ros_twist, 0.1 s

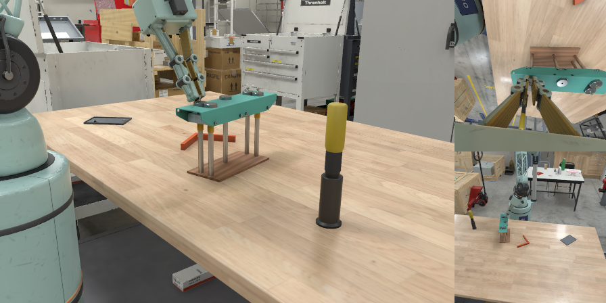R 361 -263 205, -20 -45 -87, 91 -41 0, 8. Base. Camera -567 -690 371, 90 33 -30, 35 -94 0

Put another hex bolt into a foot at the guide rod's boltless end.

twist: {linear: {x: 0.000, y: 0.000, z: 0.000}, angular: {x: 0.00, y: 0.00, z: 0.00}}
gripper: {position: 0.000}
cmd_vel: {linear: {x: 0.000, y: 0.000}, angular: {z: 0.00}}
